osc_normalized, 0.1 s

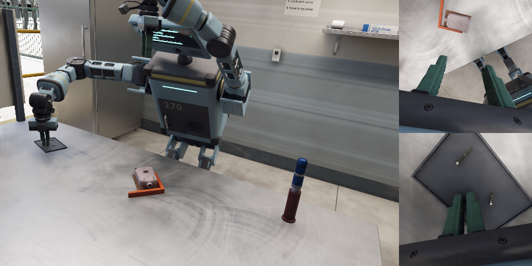R 437 -543 17, -8 -5 -100, -56 83 0, 6. L 478 -10 492, 0 0 -100, -76 -66 0, 53. Base. Camera 1410 498 603, -90 -28 -35, -33 94 10

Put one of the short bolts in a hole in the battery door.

[0.002, 0.008, 0.057, 0.009, -0.002, 0.014, 1.00, 0.000, 0.000, 0.000, 0.000, 0.000, 0.000, 0.04, 0.000, 0.000, 0.000]
